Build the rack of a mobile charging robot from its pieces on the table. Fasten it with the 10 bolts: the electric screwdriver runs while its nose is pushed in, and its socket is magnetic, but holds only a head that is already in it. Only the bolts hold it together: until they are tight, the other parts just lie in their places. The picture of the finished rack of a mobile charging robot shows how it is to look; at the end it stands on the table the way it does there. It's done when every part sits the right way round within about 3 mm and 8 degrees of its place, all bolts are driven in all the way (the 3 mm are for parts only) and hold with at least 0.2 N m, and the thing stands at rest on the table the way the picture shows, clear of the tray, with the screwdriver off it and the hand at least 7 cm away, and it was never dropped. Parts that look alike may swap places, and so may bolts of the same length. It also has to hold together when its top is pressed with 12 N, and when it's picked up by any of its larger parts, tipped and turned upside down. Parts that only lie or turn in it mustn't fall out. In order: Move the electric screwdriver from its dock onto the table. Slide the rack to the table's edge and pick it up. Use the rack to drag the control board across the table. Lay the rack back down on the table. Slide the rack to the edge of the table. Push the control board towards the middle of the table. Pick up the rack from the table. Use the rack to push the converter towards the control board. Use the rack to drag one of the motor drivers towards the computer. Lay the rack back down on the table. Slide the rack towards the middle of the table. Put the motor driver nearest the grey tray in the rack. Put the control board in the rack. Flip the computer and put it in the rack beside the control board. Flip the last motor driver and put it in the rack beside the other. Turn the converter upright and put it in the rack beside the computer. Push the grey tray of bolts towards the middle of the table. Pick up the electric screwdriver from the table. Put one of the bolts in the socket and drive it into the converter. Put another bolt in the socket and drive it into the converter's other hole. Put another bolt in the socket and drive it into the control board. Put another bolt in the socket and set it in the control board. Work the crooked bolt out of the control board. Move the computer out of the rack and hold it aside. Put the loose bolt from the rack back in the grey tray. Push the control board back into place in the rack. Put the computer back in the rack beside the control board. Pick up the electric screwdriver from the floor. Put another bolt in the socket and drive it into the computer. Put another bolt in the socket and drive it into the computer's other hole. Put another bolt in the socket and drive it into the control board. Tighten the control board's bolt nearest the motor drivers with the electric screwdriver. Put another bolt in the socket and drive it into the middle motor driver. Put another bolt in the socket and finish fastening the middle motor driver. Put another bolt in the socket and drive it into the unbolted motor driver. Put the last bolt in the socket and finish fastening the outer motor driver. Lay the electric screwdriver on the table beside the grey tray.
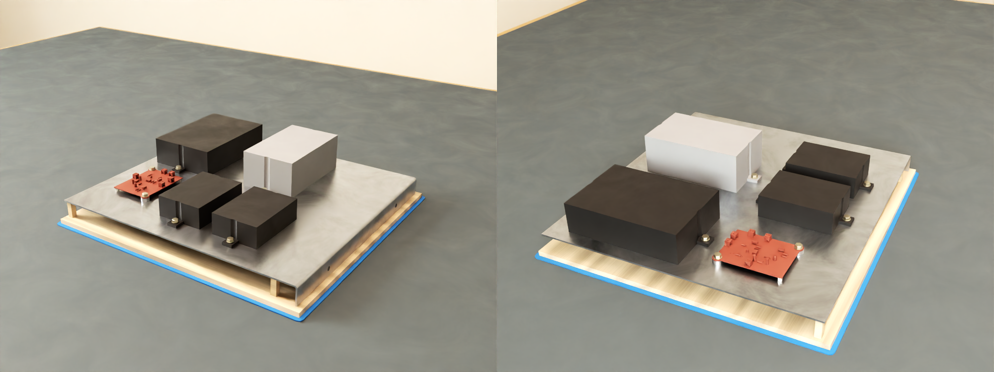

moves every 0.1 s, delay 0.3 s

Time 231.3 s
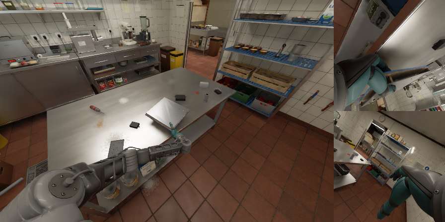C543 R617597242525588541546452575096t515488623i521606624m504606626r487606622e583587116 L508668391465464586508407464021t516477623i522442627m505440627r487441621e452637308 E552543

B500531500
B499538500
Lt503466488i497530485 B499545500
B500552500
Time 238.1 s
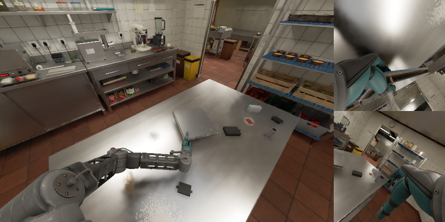C542 R618593244524588541545452575096t515488623i521606624m504606626r487606622e586583117 L538661366527468591489405469021t515477623i521441627m505440627r488440622e440634308 E552543

L512496493504508498500
L512496493504507498500
L512495492503507497500
L512495492503508497500
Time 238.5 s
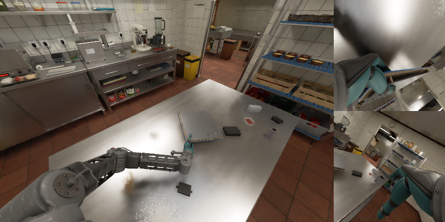C542 R618593244524588541545452575096t515488623i521606624m504606626r487606622e586583117 L543661362537468587487405471021t515477623i521441627m505440627r488440622e439634309 E552543

L512495492503508497500
L512495493504507497500
L512495493504507497500
L512495493503507497500
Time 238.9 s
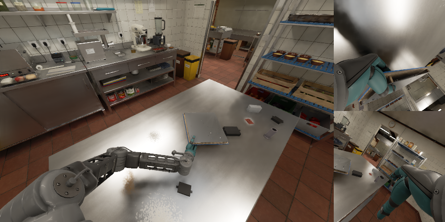C542 R618593244524588541545452575096t515488623i521606624m504606626r487606622e586583117 L548660358546470583485405474021t515477623i521441627m505440627r488440622e439633310 E552543

L512496492503508497500
L513496492503508497500
L513495493503508497500
L513495493502507497500
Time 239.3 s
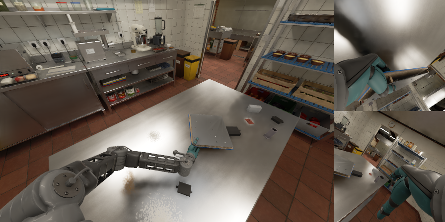C542 R618593244524588541545452575096t515488623i521606624m504606626r487606622e586583117 L553660354555470578483404476021t515477623i521441627m505440627r488440622e439632311 E552543

L512495493502507497500
L513495492503507496500
L513495492503508496500
L513496492502508496500
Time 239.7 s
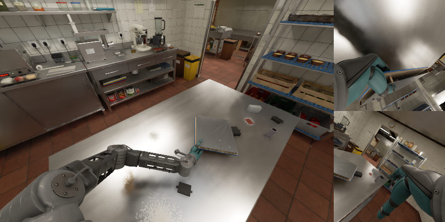C542 R618593244524588541545452575096t515488623i521606624m504606626r487606622e586583117 L558659350564472572481404479021t515477623i521441627m505440627r488440622e439631312 E552543

L513496493502508496500
L513495493502507496500
L513494493502507496500
L513495492502507496500e502499501
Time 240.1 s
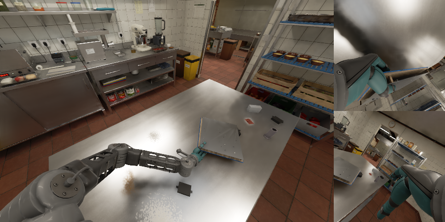C542 R618593244524588541545452575096t515488623i521606624m504606626r487607622e586583117 L564659345571473565480404482021t515477623i521441627m505440627r488440622e440630313 E552543

L513495491502508496500t504466488e503499501
L513495492502508496500e503500500
L513495492501508496500e503500500
L513495493501507496500e503500500
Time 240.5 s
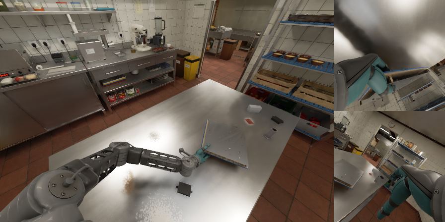C542 R618593244524588541545452575096t515488623i521606624m504606626r487606622e586583117 L569658341578473557478404484021t515477623i521441627m505440627r488440622e441629315 E552543

L513494493502507496500e504500500
L514494493502507496500e504500499
L514495492500508496500e504500499
L514495492500508495500e504500500
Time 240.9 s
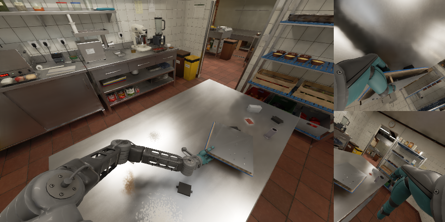C542 R618593244524588541545452575096t515488623i521606624m504606626r487606622e586583117 L574658337584475548478403487021t515477623i521442627m505440627r488440622e443627317 E552543

L514495492501508495500e505500500
L514494493501507496500e505500499
L514494492500507496500e505501498
L512495493500506495500e504502498
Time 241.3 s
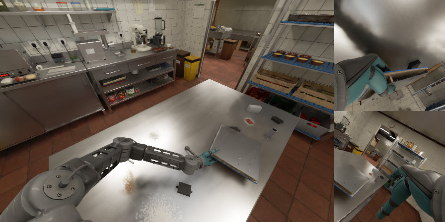C542 R618593244524588541545452575096t515488623i521606624m504606626r487606622e586583117 L579658333589475539477403491021t515477623i521442627m505440627r488440622e446625318 E552543

L509496495501505495500e502503497
L506496499e500505496
Le498507494
L502495501499500495500e497508494
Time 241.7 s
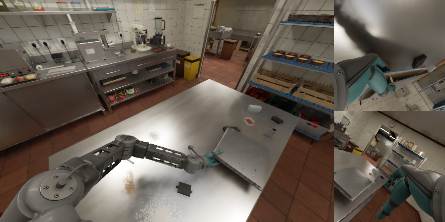C542 R618593244524588541545452575096t515488623i521606624m504606626r487607622e586583117 L583657329592476530477403493021t515477623i521442627m505440627r488440622e449622320 E552543

Le497508494
L502496500499500494500t505466488e497508494
Le498508493
Le497508493
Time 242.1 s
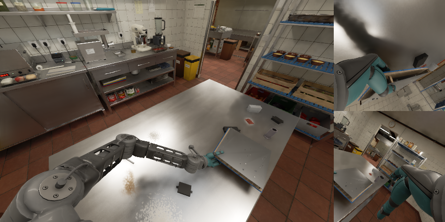C542 R618593244524588541545452575096t515488623i521606624m504606626r487606622e586583117 L584657329593477529478403494021t515477623i521441627m505440627r488440622e450621321 E552543

Le497509493
L502496501500500495500e497509494
Le498508494
Le498508494
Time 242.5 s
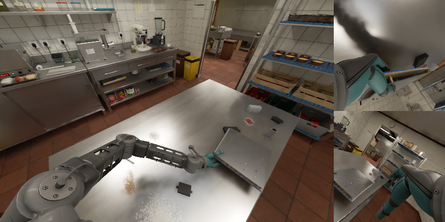C542 R618593244524588541545452575096t515488623i521606624m504606626r487606622e586583117 L584657329593476529477403495021t515477623i521441627m505440627r488440622e450621321 E552543

Le498508493 B500503500
Le498508493 B500513500
Le498508493 B500527500
Le497509494 B500541501
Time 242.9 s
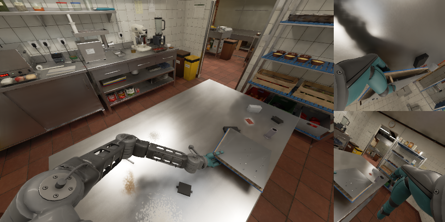C542 R618593244524588541545452575096t515488623i521606624m504606626r487606622e586583117 L584657329593477530477403495021t515477623i521441627m505440627r488440622e449621321 E552543

Le497509494 B500552501
Le497508494 B500560501
Le498508493 B499564501
Le498508493 B499564501
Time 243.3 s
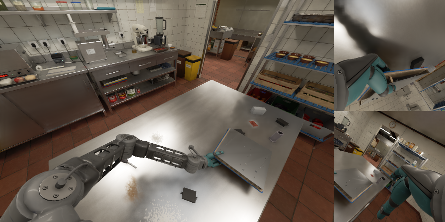C543 R614602247524588541545452576096t515488623i521606624m504606626r487606622e584592118 L579666332592477530477403495021t515477623i521442627m505440627r488440622e446630321 E552543

Le498508493 B500560501
Le497508493 B500553501
L505495500e498509494 B500543500
Le498509494 B500529500
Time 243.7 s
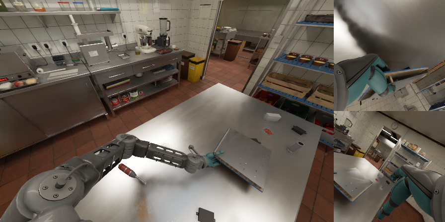C543 R612602246524588541546452575096t515488623i521606624m504606626r487606622e581591117 L578665331593477529477403495021t515477623i521441627m505440627r488440622e446629321 E552543

Le498508493 B500514500
Le498507493
Le498508493
Le497509494
